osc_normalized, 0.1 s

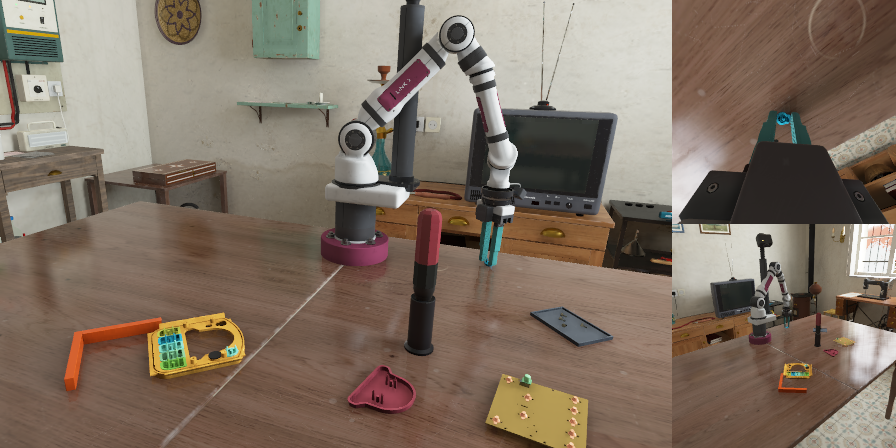R -59 319 19, 0 -1 -100, -68 -74 1, 20. Camera 1018 343 416, -89 -34 -30, -37 93 2

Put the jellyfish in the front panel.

[0.000, 0.000, 0.000, 0.000, 0.000, 0.000, 0.69]
